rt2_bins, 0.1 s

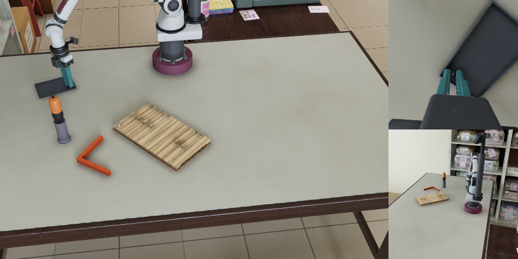R 113 -424 20, 3 4 -100, -67 -74 -5, 10. Camera 1654 -99 1130, -73 8 -67, 12 99 -1

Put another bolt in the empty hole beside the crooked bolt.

0 128 128 126 128 128 128 224
